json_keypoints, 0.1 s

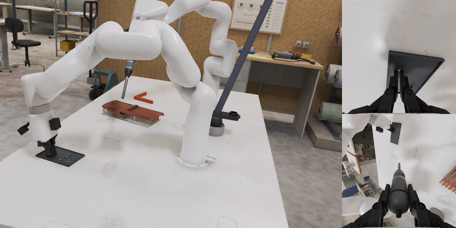R 396 128 354, -6 65 -76, 7 -76 -65, 35. L 567 503 31, -22 0 -98, 0 -100 0, 4. Camera -16 1429 593, 15 -93 -35, -97 -20 10
{"right": {"points": [403.2, 49.9, 445.5, 394.1, 148.5, 372.3, 397.9, 106.8, 336.4]}, "left": {"points": [593.7, 502.9, 147.7, 567.3, 491.0, 30.7, 567.3, 515.0, 30.7]}}

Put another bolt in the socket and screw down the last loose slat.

{"right": {"points": [403.2, 49.3, 446.2, 394.7, 142.5, 368.5, 397.4, 112.4, 342.4]}, "left": {"points": [593.8, 502.8, 146.8, 567.3, 488.1, 29.7, 567.3, 517.7, 29.8]}}
